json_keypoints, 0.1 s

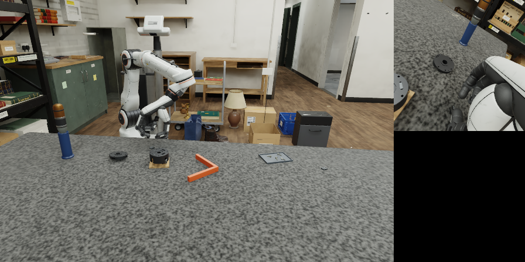R 465 258 50, 18 1 -98, 17 -98 2, 12, tips 24 43 155, 25 90 157, 9 62 106, -14 57 93, -31 56 85. Base. Camera 1463 557 487, -93 -10 -36, -11 99 1
{"arm": {"points": [443.6, 256.5, 168.2, 462.6, 273.4, 49.8, 468.0, 242.1, 50.5], "thumb": [24.2, 43.0, 154.9], "index": [25.0, 90.0, 156.7], "middle": [9.2, 62.1, 105.6], "ring": [-14.0, 57.3, 93.5], "little": [-30.5, 55.7, 84.6]}, "base": [0.0, 0.0, 0.000]}

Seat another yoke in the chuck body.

{"arm": {"points": [430.7, 267.9, 158.4, 460.5, 275.9, 41.3, 458.9, 244.2, 43.1], "thumb": [24.3, 42.8, 154.9], "index": [25.2, 89.2, 156.5], "middle": [9.1, 62.3, 105.3], "ring": [-14.1, 57.7, 93.1], "little": [-30.4, 55.8, 83.8]}, "base": [0.0, -0.3, 0.000]}
